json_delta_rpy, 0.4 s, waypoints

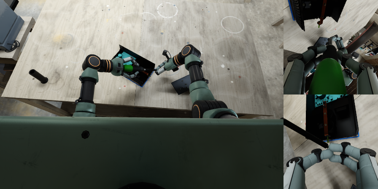R 545 -87 99, 6 60 -80, 79 -52 -33, 0, tips 0 -4 129, 12 5 130, -12 3 130. L 508 37 187, 27 -79 -55, 74 -20 64, 20, tips 0 19 145, 12 -17 146, -12 -19 146. Base. Camera 110 1 830, 36 0 -93, 1 -100 0

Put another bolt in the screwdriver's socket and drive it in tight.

{"right": {"position": {"x": 0.2, "y": 0.4, "z": 1.9}, "rotation": {"roll": 0.1, "pitch": 0.0, "yaw": 0.0}, "thumb": {"thumb_x": 0.0, "thumb_y": 3.7, "thumb_z": -2.2}, "index": {"index_x": 0.0, "index_y": -4.0, "index_z": -2.2}, "middle": {"middle_x": 0.0, "middle_y": -3.5, "middle_z": -2.2}}, "left": {"position": {"x": 0.1, "y": -0.4, "z": -0.6}, "rotation": {"roll": -2.6, "pitch": 7.9, "yaw": 5.0}, "grip": 0.04, "thumb": {"thumb_x": 0.0, "thumb_y": -30.1, "thumb_z": -15.1}, "index": {"index_x": 0.0, "index_y": 25.9, "index_z": -12.9}, "middle": {"middle_x": 0.0, "middle_y": 27.8, "middle_z": -13.4}}, "base": {"forward": -0.1, "left": -0.1, "turn_left": 0.0}}
